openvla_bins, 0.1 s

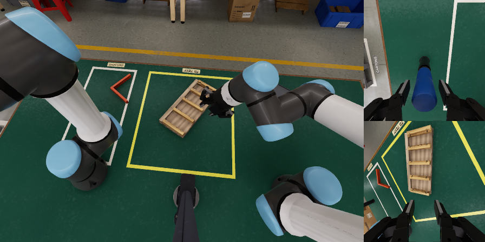R 99 -49 725, -34 21 92, 73 67 11, 41. L -649 -196 842, -1 47 88, 99 9 -4, 58. Camera 845, 0 -47 -88

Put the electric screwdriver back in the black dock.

128 128 128 128 128 128 121 128 127 126 128 128 128 173
